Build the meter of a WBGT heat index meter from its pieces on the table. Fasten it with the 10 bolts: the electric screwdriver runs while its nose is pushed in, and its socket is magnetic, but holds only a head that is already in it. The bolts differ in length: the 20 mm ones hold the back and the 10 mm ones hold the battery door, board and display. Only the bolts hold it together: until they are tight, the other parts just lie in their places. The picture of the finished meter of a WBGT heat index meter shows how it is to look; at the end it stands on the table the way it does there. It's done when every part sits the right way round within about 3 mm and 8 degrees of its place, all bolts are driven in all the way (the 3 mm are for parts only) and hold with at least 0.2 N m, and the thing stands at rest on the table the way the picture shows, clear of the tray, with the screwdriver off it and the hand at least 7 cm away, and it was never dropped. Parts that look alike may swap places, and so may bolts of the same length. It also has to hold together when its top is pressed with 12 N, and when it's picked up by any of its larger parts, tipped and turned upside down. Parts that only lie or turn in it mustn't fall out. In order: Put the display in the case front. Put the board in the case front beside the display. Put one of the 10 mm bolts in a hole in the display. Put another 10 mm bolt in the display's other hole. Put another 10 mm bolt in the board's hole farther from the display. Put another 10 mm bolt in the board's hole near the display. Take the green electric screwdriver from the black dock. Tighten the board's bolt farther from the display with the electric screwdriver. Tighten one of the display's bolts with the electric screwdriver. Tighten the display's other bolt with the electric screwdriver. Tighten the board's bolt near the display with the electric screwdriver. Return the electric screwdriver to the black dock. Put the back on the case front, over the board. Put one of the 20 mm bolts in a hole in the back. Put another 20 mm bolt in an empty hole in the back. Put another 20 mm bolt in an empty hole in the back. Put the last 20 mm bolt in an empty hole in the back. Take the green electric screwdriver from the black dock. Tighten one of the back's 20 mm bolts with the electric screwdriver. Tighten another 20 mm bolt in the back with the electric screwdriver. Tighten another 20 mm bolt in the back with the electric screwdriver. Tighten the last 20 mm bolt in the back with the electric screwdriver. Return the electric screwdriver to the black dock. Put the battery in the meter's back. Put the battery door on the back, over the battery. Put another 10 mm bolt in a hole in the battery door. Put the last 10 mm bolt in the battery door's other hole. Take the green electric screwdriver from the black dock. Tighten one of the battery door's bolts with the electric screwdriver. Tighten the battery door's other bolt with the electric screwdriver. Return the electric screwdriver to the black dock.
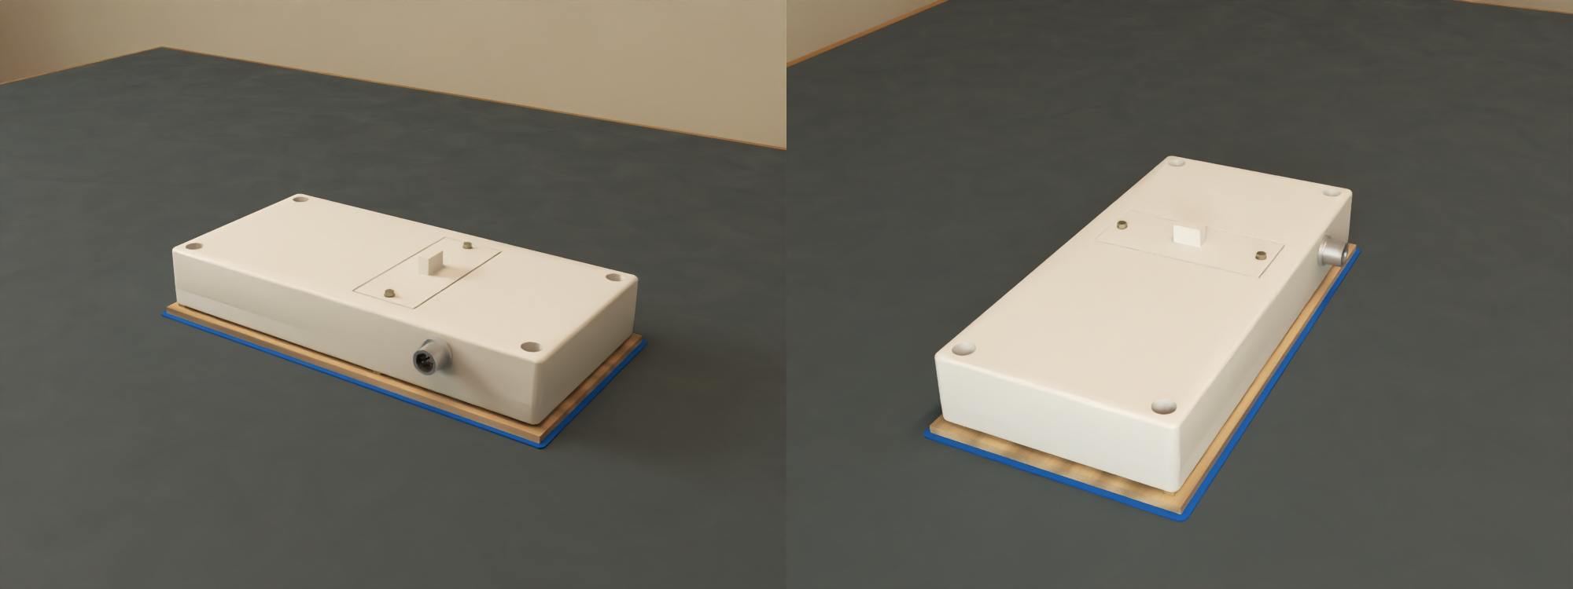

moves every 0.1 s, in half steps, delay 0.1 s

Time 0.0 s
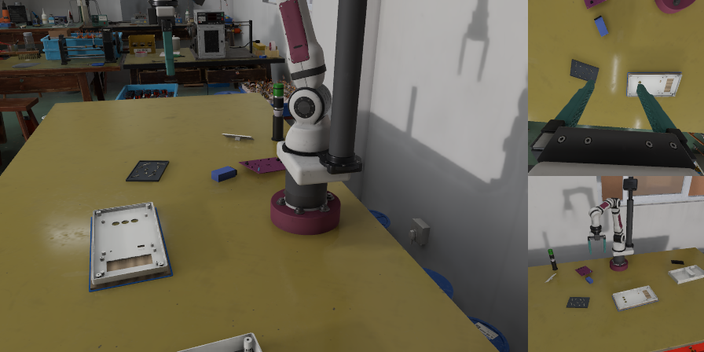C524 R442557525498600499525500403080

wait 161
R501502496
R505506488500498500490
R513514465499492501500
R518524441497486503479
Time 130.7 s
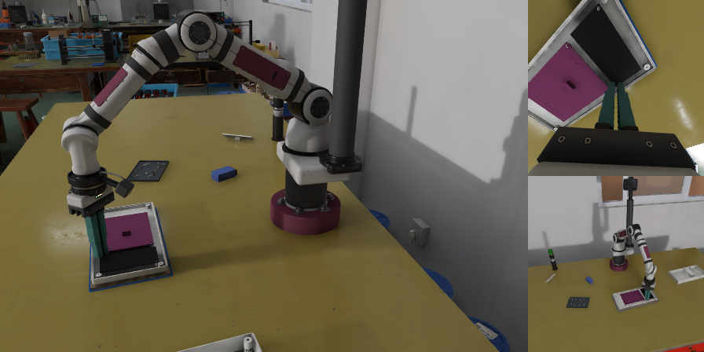C524 R417634442497600501453499412004

R500504500499604499500
R500504500500604500500
R500502500500604500500
R500502500500604500500
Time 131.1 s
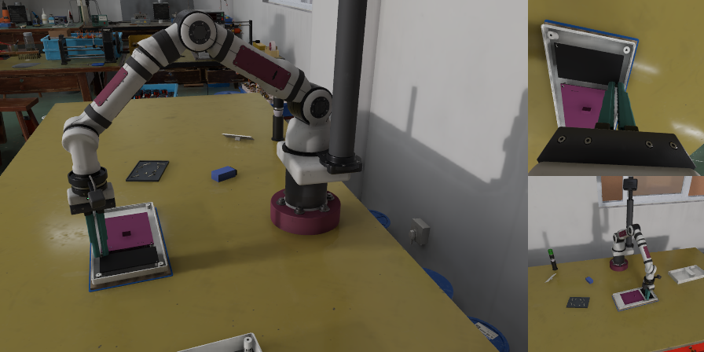C524 R418634440498600502406499466004

R500502500500604500500
R500502500500604500500
R500502500500604500500
R499502499500602500500
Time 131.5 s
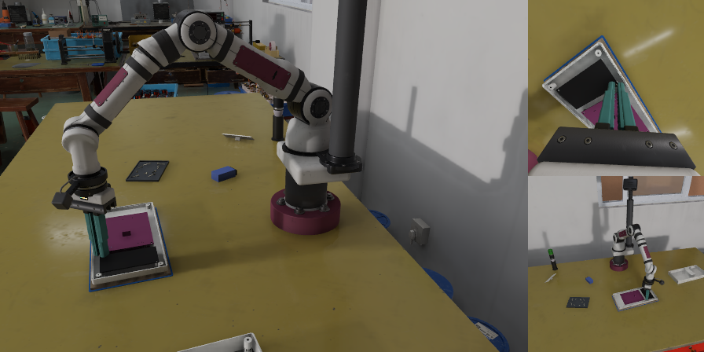C524 R418634439500600502408499539004

R499502499500598500500
R499502499500580500500
R499502499499556501500
R499502499499530501500
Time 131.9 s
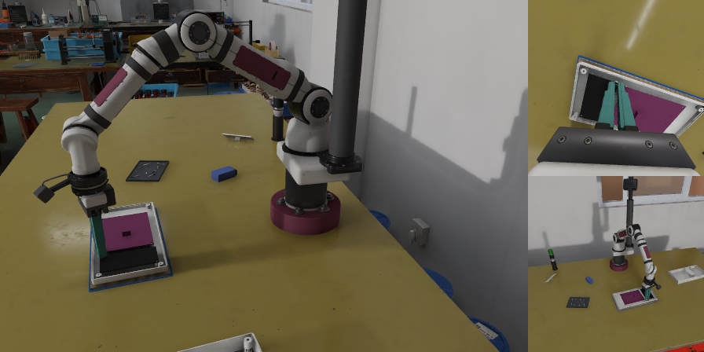C524 R417634438502600502448500585004

hold
hold
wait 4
R497500500500500500515
R497500500500500500507
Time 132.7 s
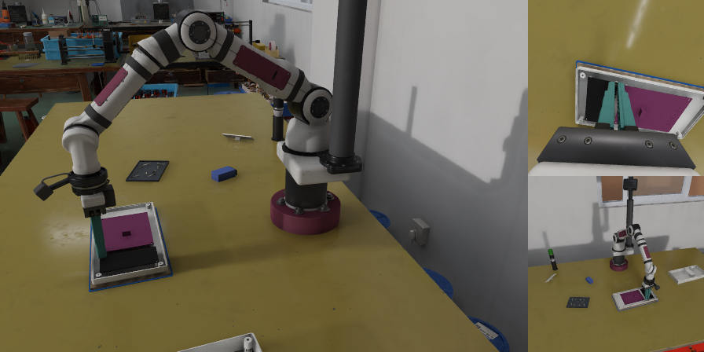C524 R417634438502600501455500589004

hold
hold
R500498500
R500484500
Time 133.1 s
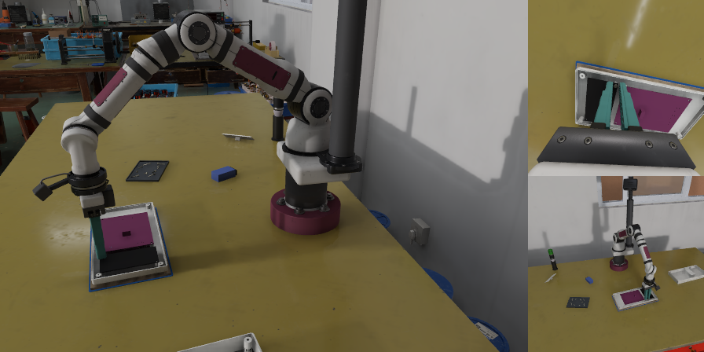C524 R416635438502600501455500589011

R501468501
R501458501
R501456499
R501470499
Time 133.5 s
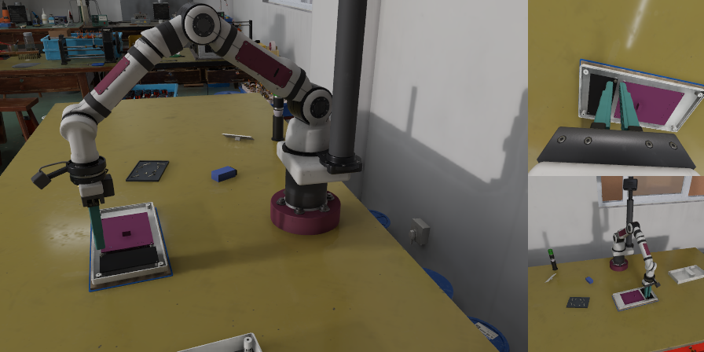C524 R417628438502600501455500589011

hold
hold
hold
hold
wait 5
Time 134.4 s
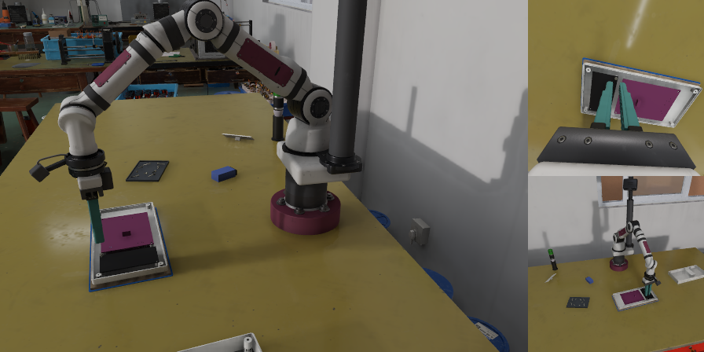C524 R417625438502600501455500589011

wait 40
R500500503500498500500
R502500507500494500500
R502500515500484500500
R502498537500464500500
R501494558501444499500
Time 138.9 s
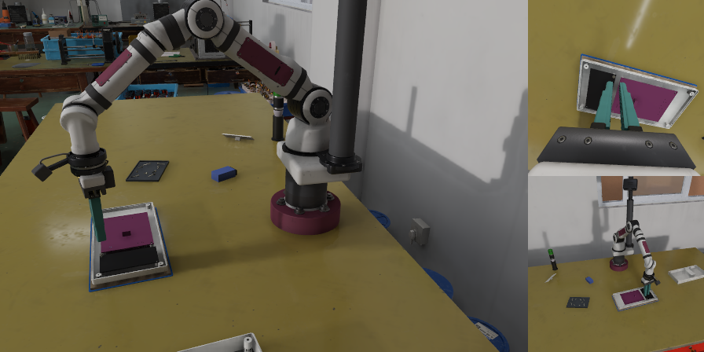C524 R417625440502600501448500585011

R500494571501430499500
R499494578501422499500
R501496585503420500500
R501496588504418498500
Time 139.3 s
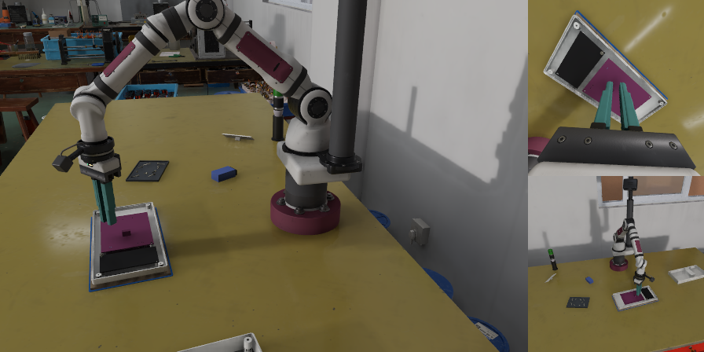C524 R418624456501600503413500549011

R501496585504418498500
R502496583504418498500
R502496583503420500500
R501498585503420500500
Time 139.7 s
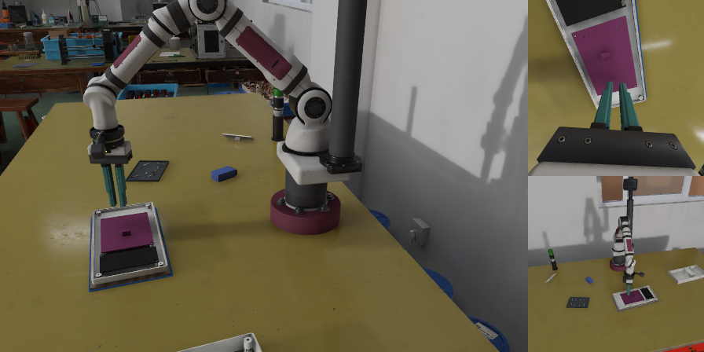C524 R419623475499600505400499492011

R500498584504420501500
R498502582504420501500
R500504581504422501500
R502506581504424501500
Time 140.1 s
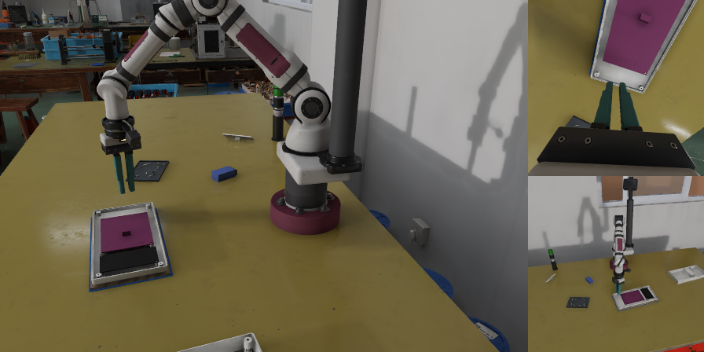C524 R418623493495600504421499439011

R499506578503426503500
R496506575501428501500
R498508574503428503500
R500510571503430503500
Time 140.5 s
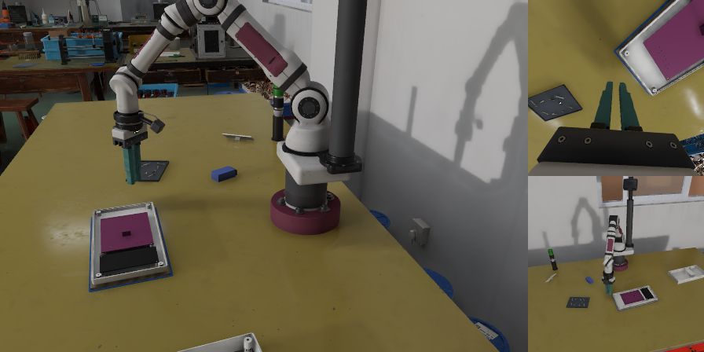C524 R417624510492600502462499407011

R502510569503432503500
R500508568501432501500
R500510568501432501500
R499510569500432503500
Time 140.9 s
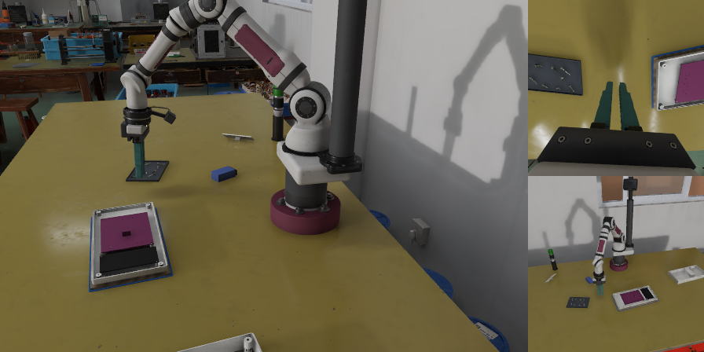C524 R417626525491600498511499401011

R499512569500432503500
R499512569502432504500
R499514569502432504500
R499514569500432503500
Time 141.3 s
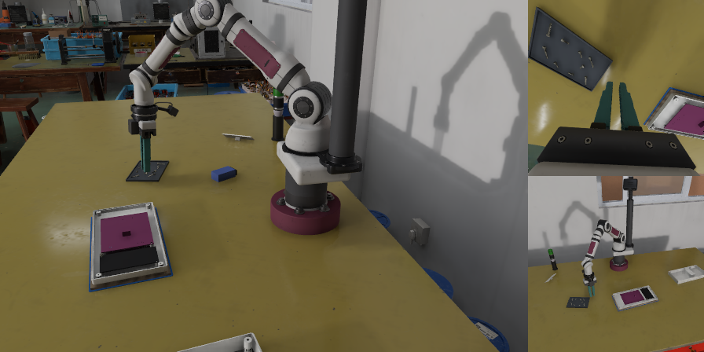C524 R415629539491599493557499418011

R500514571500430503500
R502516572500428503500
R503516573500426503500
R505516575499426501500
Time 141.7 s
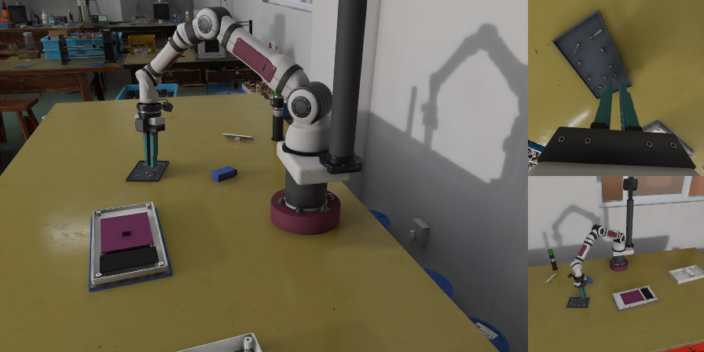C524 R415632553495599488589499455011

R503516571500432500500
R501516561501442501500
R501512541501460501500
R500506521501478501500
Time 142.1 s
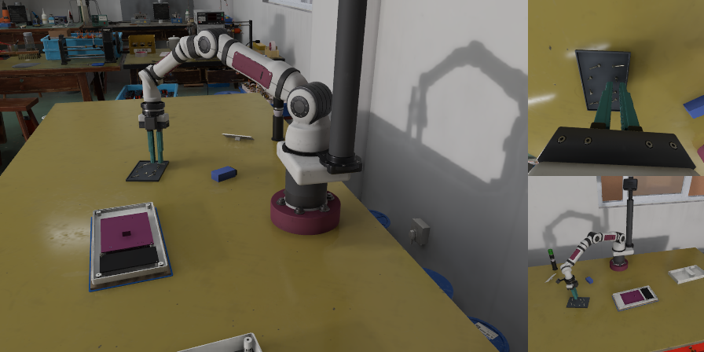C524 R415635565501599486600499499011

R499502507501490501500
hold
hold
hold
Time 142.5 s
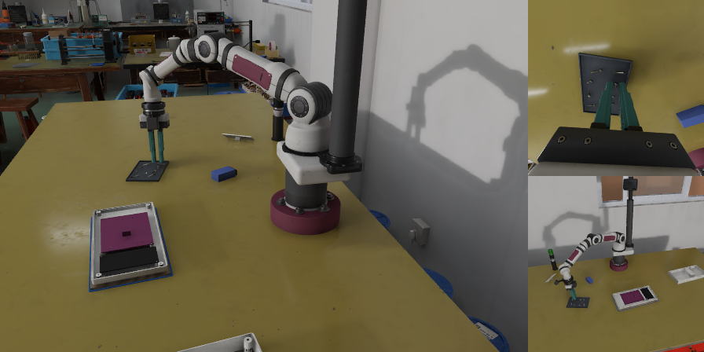C524 R415636567501599486600500506011

R500500500
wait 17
R500504500
R500508500
R500512500500498500500
R501516501
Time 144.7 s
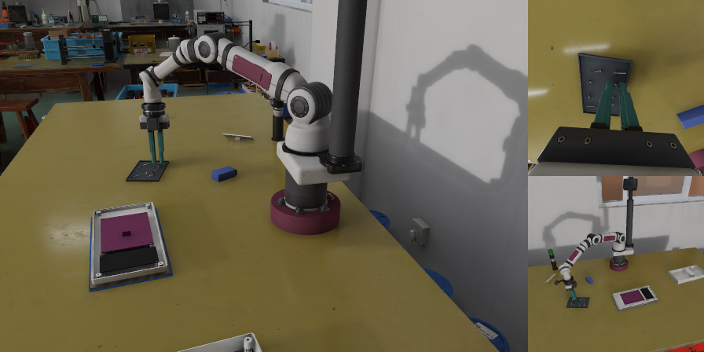C524 R415636567501599486600500506011

R501518501
R501516501
hold
R500504500500500500488
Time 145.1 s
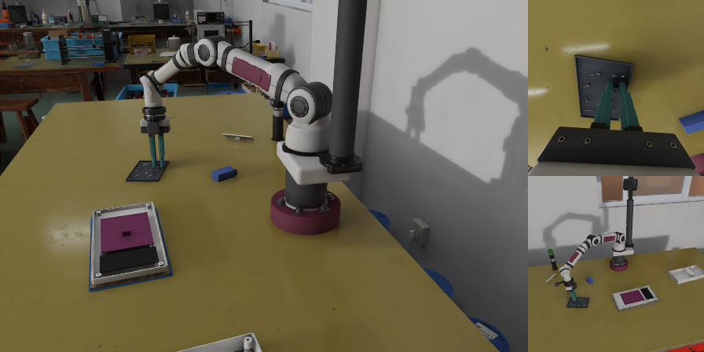C524 R415640567501599486600500507012

hold
hold
hold
hold
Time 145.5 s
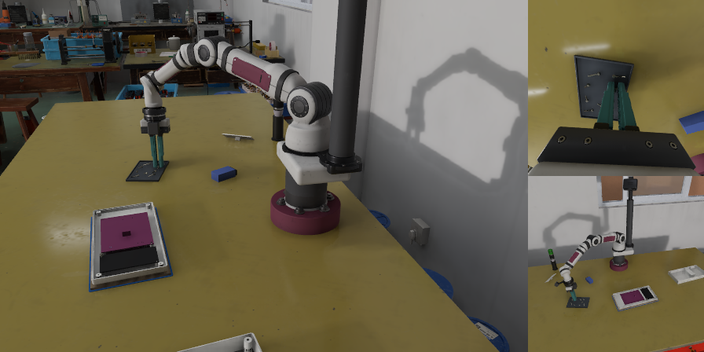C524 R415640567501599486600500507006

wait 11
R500500500
R500492500
R500482500
R504476501504502498500
R513476498512506492500
R522478493525514488500
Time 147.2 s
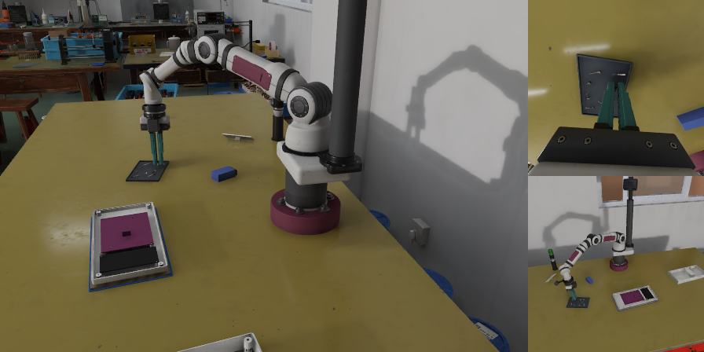C524 R416637567501599487600499506006

R534482490536522481500
R543484488544528475500
R549484485550530472500
R553484483554532471500
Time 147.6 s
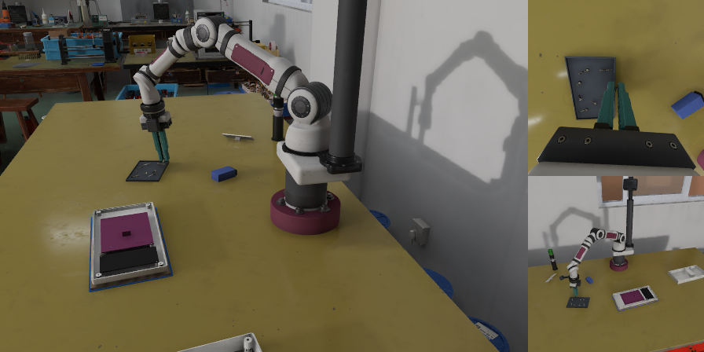C524 R422633566512599509599489491006

R557488482558536469500
R561492480562538467500
R563498479565538464500
R563506476568540464500
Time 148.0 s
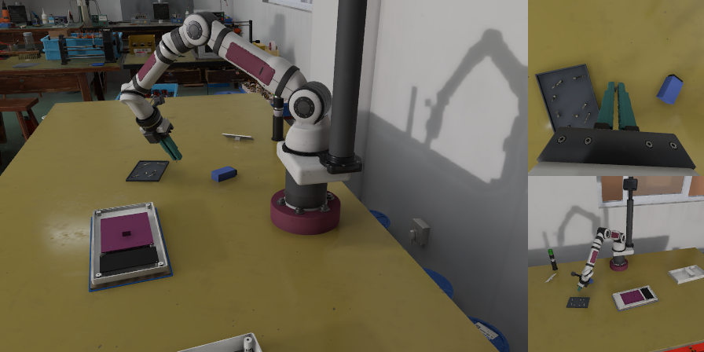C524 R435630564537584540590479461006

R560514473566540466500
R555518472561536469500
R545518474550530475500
R530514482533520484500
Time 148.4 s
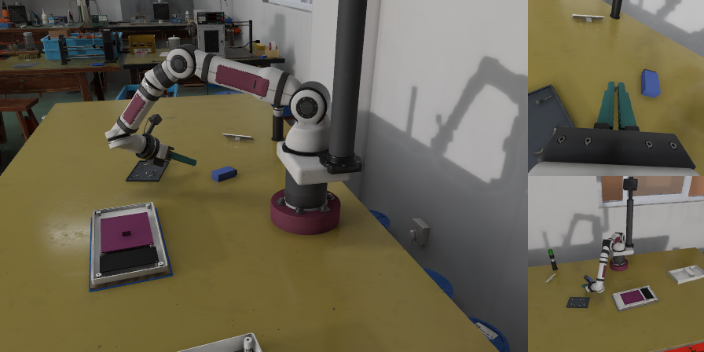C524 R448631560566549557570486430006

R517510491517510491500
R507504495507504495500
hold
hold
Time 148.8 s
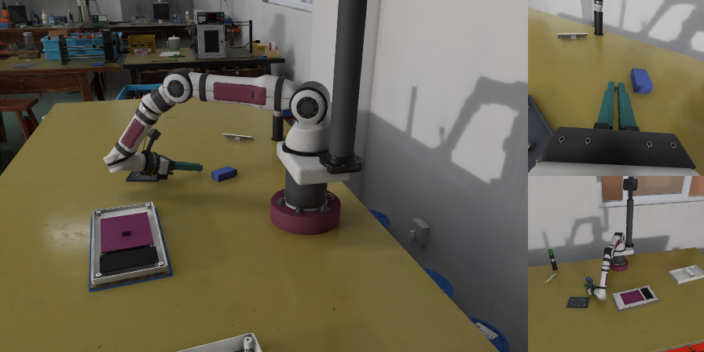C524 R453632558575534557563493422006

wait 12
R499502501
R499508501
R499512501
R500512500
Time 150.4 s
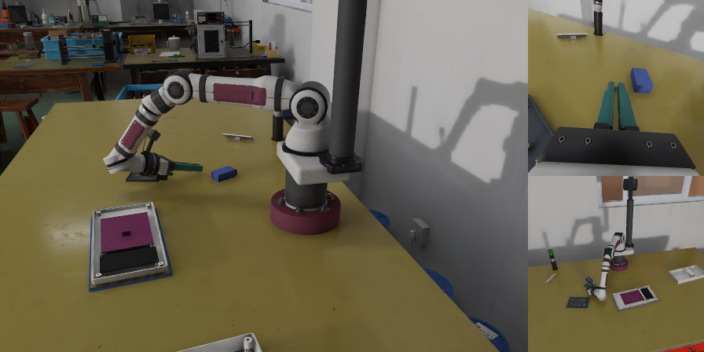C524 R453633558575534557562493422006

R500510500
R500508500
hold
hold
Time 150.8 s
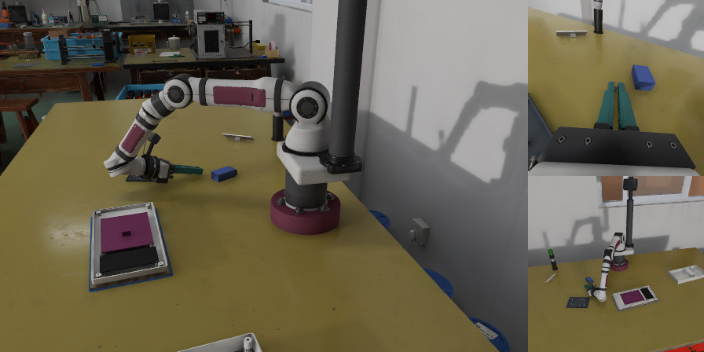C524 R453635558575534557562493422006

hold
hold
hold
hold
R500504500499500501516
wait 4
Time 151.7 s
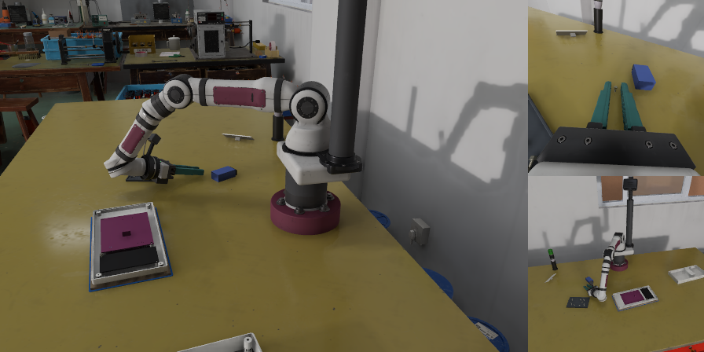C524 R453635558575534557562493422022

hold
hold
R500498500497500503500
R499498501492500509500
R497500500484500521500
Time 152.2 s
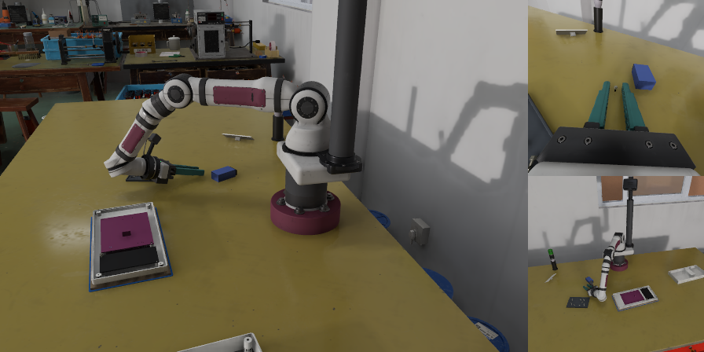C524 R453635558575535557563493422022

R496500499476502532500
R496498496471502541500
R496498496467502545500
R498498496464502548500
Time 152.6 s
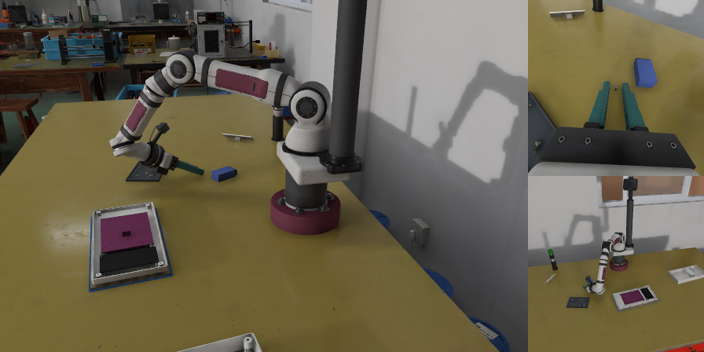C524 R452636557565558549564494423022

R499496499464502548500
R499496499465502547500
R500500500464502546500
R501502501463502547500
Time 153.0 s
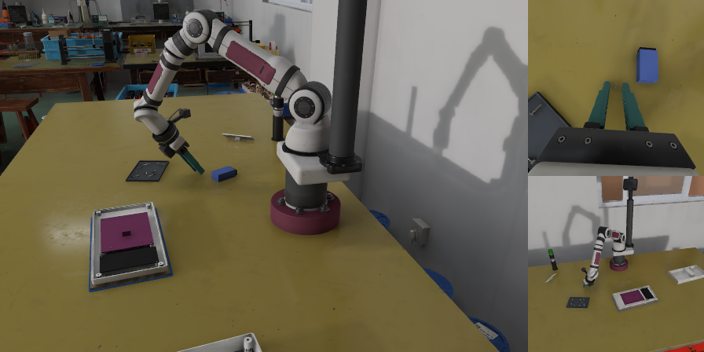C524 R451636556541586531565496424022

R500504503465502547497
R499504501469502542508
R499502501472500537497
R499502501483500525500
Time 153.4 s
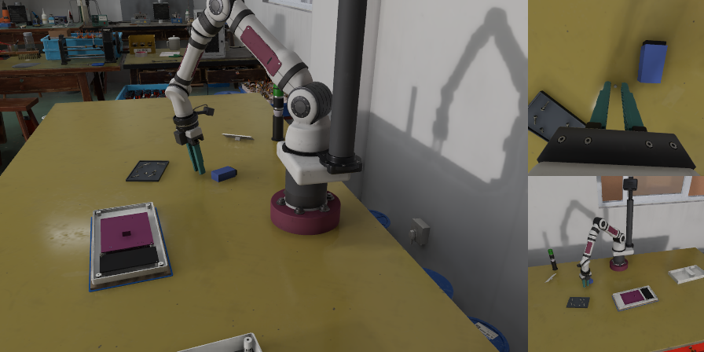C524 R451638556511599507565498424019

R499500501491500513500
R500500500495502506497
hold
R500502500500500500500
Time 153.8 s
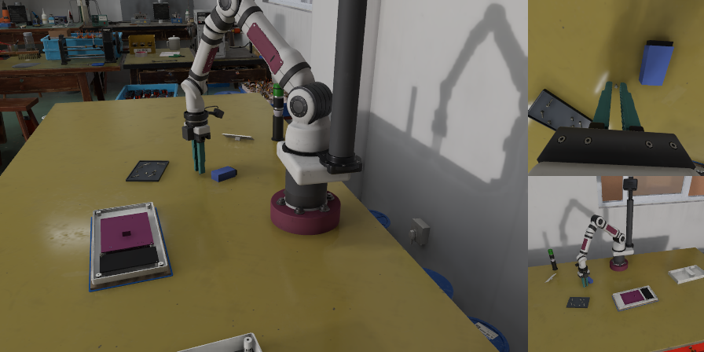C524 R450638556498600498565499424014

hold
hold
hold
hold
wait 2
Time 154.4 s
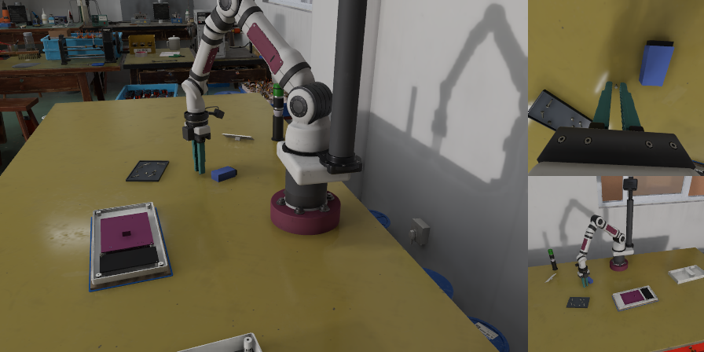C524 R450638556498600498565499424014

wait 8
R499498499
R497498497
R497498497
hold
hold
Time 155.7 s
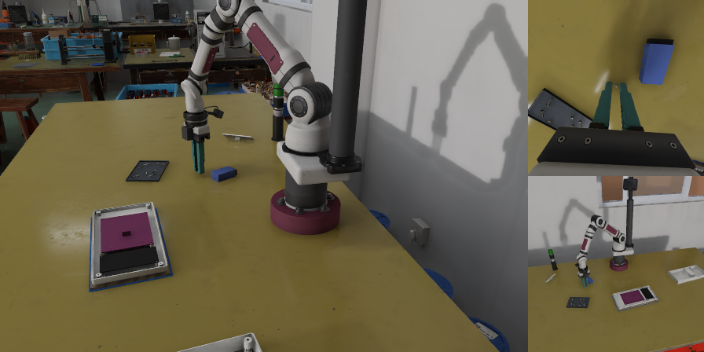C524 R450638555498600498565499424014

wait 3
R500500500500500500497
R500500500500500500508
hold
R500500500500500500497
R500500500500500500497
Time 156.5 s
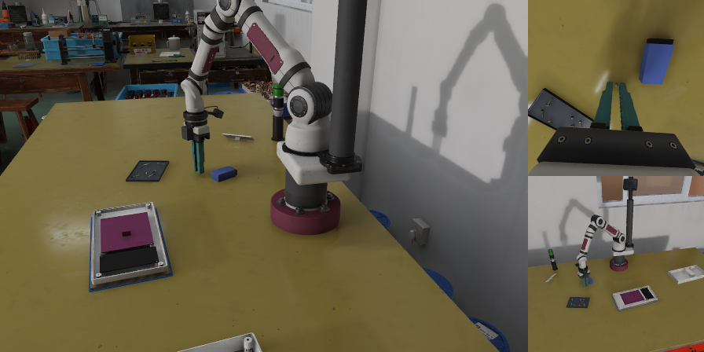C524 R450638555498600498565499424012

hold
hold
R500500500500500500497
R500500500500500500497
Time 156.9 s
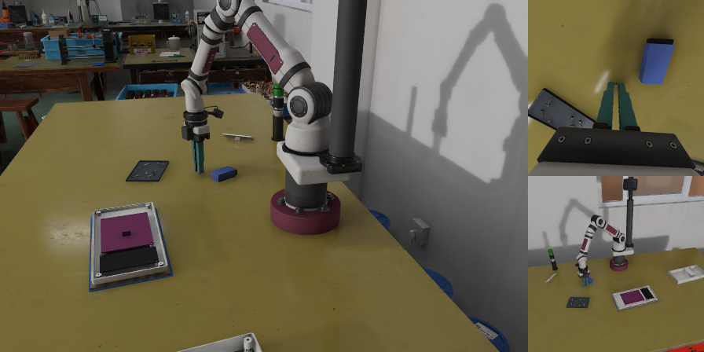C524 R450638555498600498565499424008

hold
hold
hold
hold
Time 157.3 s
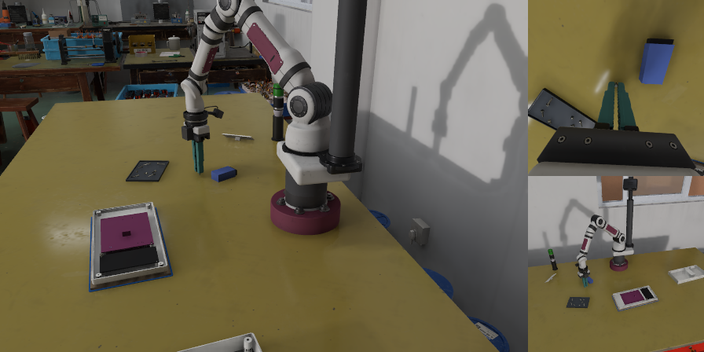C524 R450638555498600498565499424005

R500500500500500500508
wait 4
R500500500500500500490
R500494500
R500488500
R500482494500498500500
R499480483500496500500
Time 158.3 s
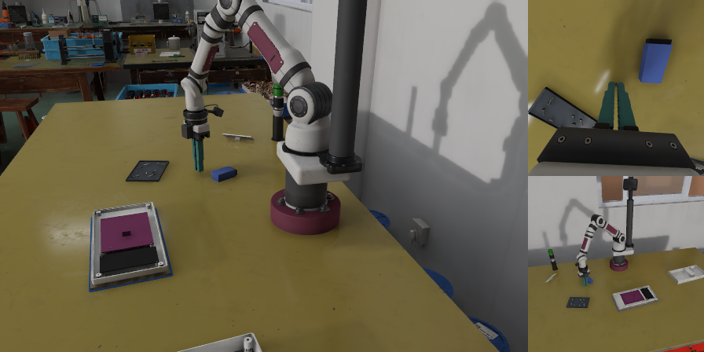C524 R450636555498600498565500424005

R501478455500490500500
R501476425500484500500
R501474401499478499500
R503474392497476500500
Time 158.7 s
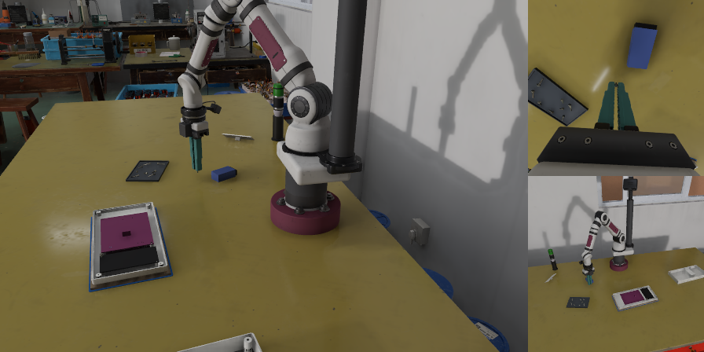C524 R450631544498600499571501430005

R506478389497474500500
R508482388496472499500
R507486385496470499500
R506492384496470499500
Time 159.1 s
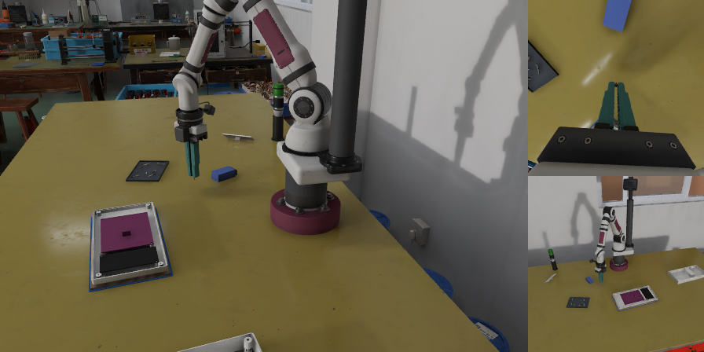C524 R450627521499600499583500445005

R503496384496470499500
R502496385496468499500
R499496385497466500500
R493498386497466500500
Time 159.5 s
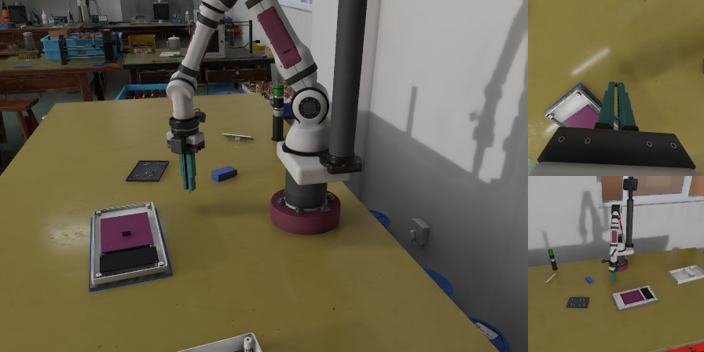C524 R451626497500600499593500464005

R488498386496468499500
R482500383496468499500
R480502385496470499500
R479506386494470500500
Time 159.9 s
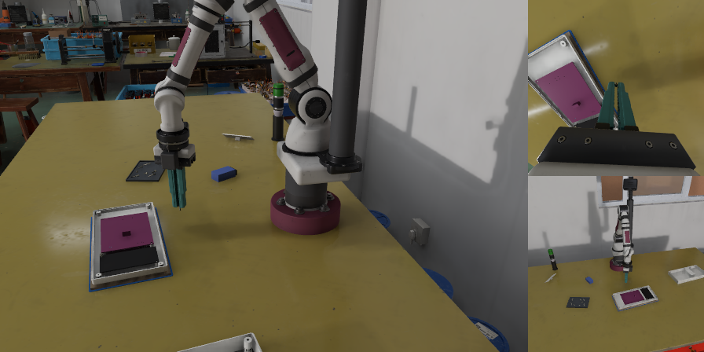C524 R448625473500600500599500487005

R479510386494472500500
R482516386497472500500
R485518392497474500500
R490516401494478500500
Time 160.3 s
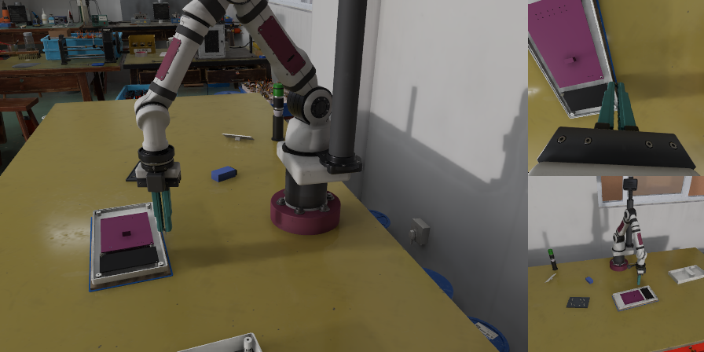C524 R444628450501600499600499507005

R492512428494484500500
R495506458497490500500
R499504480
hold
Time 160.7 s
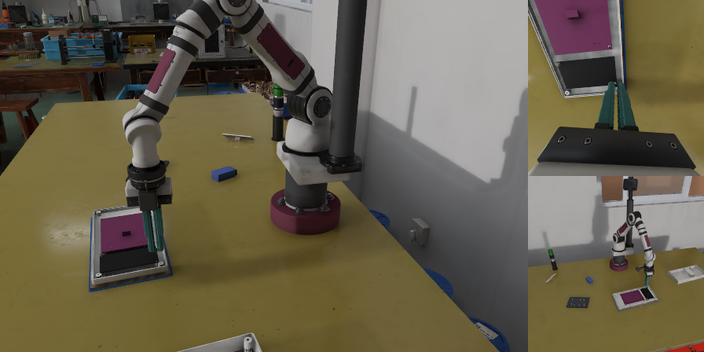C524 R443630437501600498599499517005

hold
hold
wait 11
R500504500
R500508500
